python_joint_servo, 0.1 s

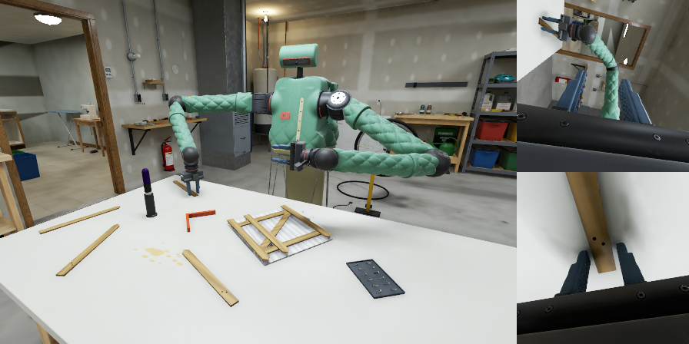R joints 93 67 -123 120 -105 63 -13, 598 -383 15, 0 0 -100, -93 36 0, 38. L joints 40 60 -49 121 -32 39 12, 622 119 297, 0 -100 0, 0 0 100, 46. Torso joints 676. Base. Camera 1531 549 539, -83 -47 -31, -49 87 0
right.servo_j([1.629, 1.169, -2.150, 2.087, -1.837, 1.101, -0.221])
right.gripper.move(0.038)
left.servo_j([0.689, 1.040, -0.858, 2.119, -0.554, 0.680, 0.202])
left.gripper.move(0.046)
torso.move(0.676)
base.move(0.000, 0.000, 0.000)

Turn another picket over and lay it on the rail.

right.servo_j([1.625, 1.166, -2.150, 2.083, -1.839, 1.098, -0.222])
right.gripper.move(0.037)
